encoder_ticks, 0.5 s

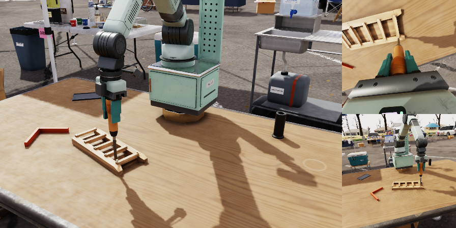R joints -12 42 -7 94 5 41 19, 533 37 201, 6 -1 -100, 27 96 0, 34. Camera 1232 675 616, -78 -47 -40, -52 86 0
1908,2521,1973,3120,2102,2513,2269,34

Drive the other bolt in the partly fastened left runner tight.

1906,2519,1973,3131,2103,2505,2270,0
